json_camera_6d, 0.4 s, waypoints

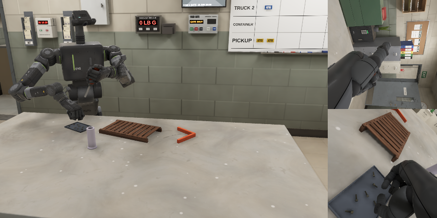R -507 71 1648, 6 95 30, 95 3 -30, 3, tips 18 34 106, 18 60 108, 6 43 74, -10 40 66, -21 39 60. L -392 -213 1394, -86 -33 -39, -9 -65 76, 0, tips 67 -94 80, 22 -46 76, 5 -41 72, -12 -39 71, -29 -49 76. Base. Camera 618, -1 -95 -31
{"right": {"position": [-0.507, 0.071, 1.648], "rotation": [0.298, -0.306, 0.904, 0.953, 0.034, -0.302], "gripper": 0.003, "thumb": [0.018, 0.034, 0.106], "index": [0.018, 0.060, 0.108], "middle": [0.006, 0.043, 0.074], "ring": [-0.010, 0.040, 0.066], "little": [-0.021, 0.039, 0.060]}, "left": {"position": [-0.392, -0.213, 1.394], "rotation": [0.502, -0.688, -0.524, -0.095, -0.646, 0.758], "gripper": 0.000, "thumb": [0.067, -0.094, 0.080], "index": [0.022, -0.046, 0.076], "middle": [0.005, -0.041, 0.072], "ring": [-0.012, -0.039, 0.071], "little": [-0.029, -0.049, 0.076]}, "base": [0.000, 0.000, 0.000]}

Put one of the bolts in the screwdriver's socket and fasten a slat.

{"right": {"position": [-0.505, 0.071, 1.648], "rotation": [0.298, -0.304, 0.905, 0.953, 0.037, -0.301], "gripper": 0.003, "thumb": [0.018, 0.034, 0.107], "index": [0.018, 0.061, 0.108], "middle": [0.006, 0.043, 0.074], "ring": [-0.010, 0.040, 0.066], "little": [-0.021, 0.039, 0.060]}, "left": {"position": [-0.389, -0.212, 1.394], "rotation": [0.501, -0.688, -0.525, -0.095, -0.647, 0.757], "gripper": 0.000, "thumb": [0.065, -0.095, 0.080], "index": [0.022, -0.046, 0.072], "middle": [0.006, -0.042, 0.067], "ring": [-0.012, -0.040, 0.068], "little": [-0.029, -0.048, 0.075]}, "base": [-0.003, -0.012, 0.021]}
